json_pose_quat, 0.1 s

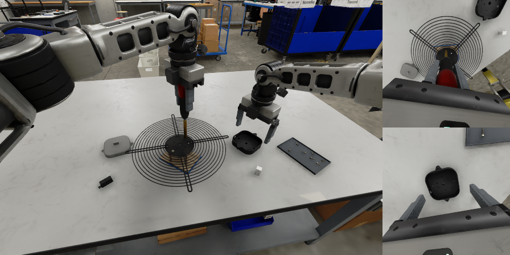R 571 -218 842, 0 0 -100, -78 -62 0, 109. L 548 20 968, 0 -1 -100, -77 -64 0, 35. Base. Head 0 40. Camera 124 0 1231, 77 0 -64, 0 -100 0
{"right": {"position": [0.571, -0.218, 0.842], "rotation": [0.002, 0.901, -0.433, 0.000], "gripper": 0.109}, "left": {"position": [0.548, 0.020, 0.968], "rotation": [0.003, 0.904, -0.426, 0.001], "gripper": 0.035}, "base": [0.000, 0.000, 0.000], "head": [0.000, 0.697]}

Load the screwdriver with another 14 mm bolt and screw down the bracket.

{"right": {"position": [0.572, -0.218, 0.842], "rotation": [0.002, 0.901, -0.433, -0.001]}, "left": {"position": [0.549, 0.020, 0.963], "rotation": [0.002, 0.904, -0.427, 0.002], "gripper": 0.025}, "base": [0.000, 0.000, -0.001], "head": [-0.002, 0.697]}
